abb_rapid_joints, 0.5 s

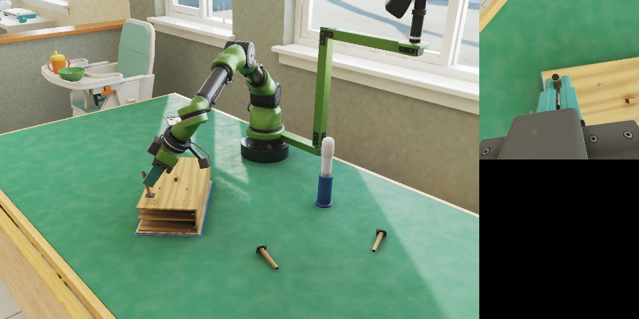R joints -28 48 0 62 -60 84 58, 553 159 147, 32 -46 -83, -68 -72 14, 8. Camera 1105 1139 717, -59 -68 -42, -76 66 0
MoveAbsJ [-28.2,47.7,0.0,61.6,-60.3,83.8,57.6], vmax, fine, tool0;
g_MoveTo 8.0;

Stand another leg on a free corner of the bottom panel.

MoveAbsJ [-27.1,48.4,2.2,62.7,-61.8,82.6,59.9], vmax, fine, tool0;
g_MoveTo 0.0;
